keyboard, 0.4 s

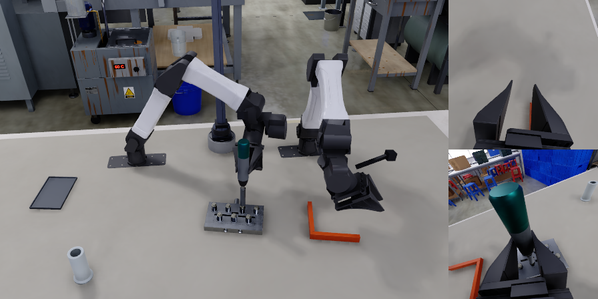R 41 670 850, -22 37 -90, -97 0 23, 30. L 400 740 790, 59 79 -14, -23 0 -97, 40. Camera 847, -1 58 81, 100 1 0

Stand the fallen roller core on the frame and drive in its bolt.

R> a1 f1 w1 x10 L> x1
